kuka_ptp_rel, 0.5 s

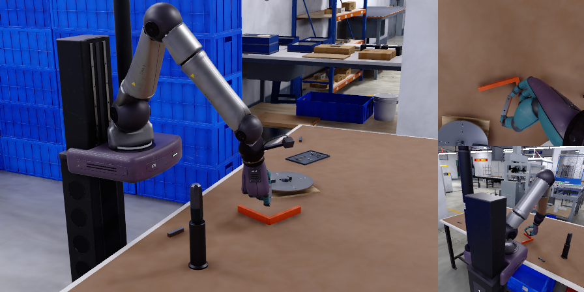R joints 29 38 28 110 2 35 69, 475 67 76, -12 80 -58, 21 -55 -80, 30, tips 16 16 124, 15 78 126, 6 45 63, -10 43 56, -22 42 51. Torso joints 632. Base. Camera 1053 -1382 682, -43 85 -29, 89 45 -1

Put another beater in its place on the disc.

PTP_REL {A1 -6.19, A2 -1.94, A3 2.37, A4 11.81, A5 2.45, A6 -29.60, A7 -1.12}
GRIP(14.9)
